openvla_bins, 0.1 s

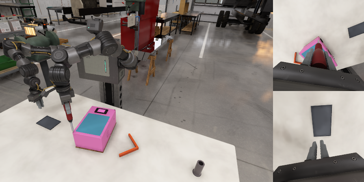R -702 112 1123, -4 85 52, -25 50 -83, 12. L -369 99 822, -5 85 52, -50 -47 73, 35. Base. Camera 838, 4 -85 -53

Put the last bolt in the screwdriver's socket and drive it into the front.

128 128 128 128 128 128 28 128 128 128 128 128 128 51 128 128 128
